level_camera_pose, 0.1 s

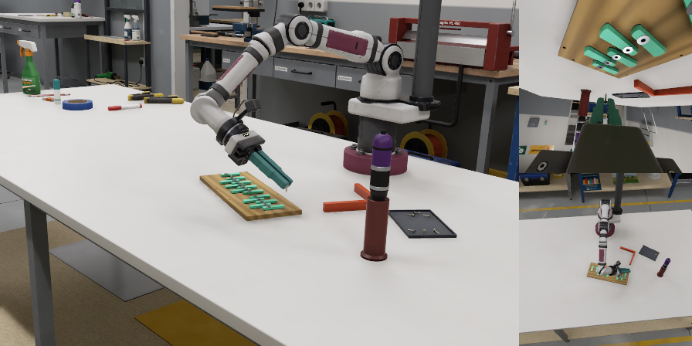R 60 378 1262, 71 53 -47, 55 0 83, 6. Camera 1213, 1 27 96, 100 -2 0
R515594566571553453555500583006

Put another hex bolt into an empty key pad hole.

R508598567573542447559500581003
